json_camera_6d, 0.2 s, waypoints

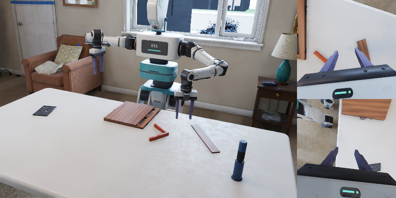R -353 -195 1887, -3 93 37, -40 33 -85, 68. L 211 106 1610, -4 93 38, 100 3 2, 70. Base. Camera 767, 3 -93 -37
{"right": {"position": [-0.353, -0.195, 1.887], "rotation": [0.915, 0.171, -0.365, -0.403, 0.328, -0.855], "gripper": 0.068}, "left": {"position": [0.211, 0.106, 1.610], "rotation": [-0.012, -0.376, 0.926, 0.999, 0.028, 0.024], "gripper": 0.070}, "base": [0.000, 0.000, 0.000]}

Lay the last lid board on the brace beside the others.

{"right": {"position": [-0.353, -0.195, 1.887], "rotation": [0.915, 0.172, -0.365, -0.403, 0.328, -0.855], "gripper": 0.068}, "left": {"position": [0.284, 0.128, 1.561], "rotation": [-0.143, -0.370, 0.918, 0.989, -0.023, 0.145], "gripper": 0.070}, "base": [0.000, 0.000, 0.001]}
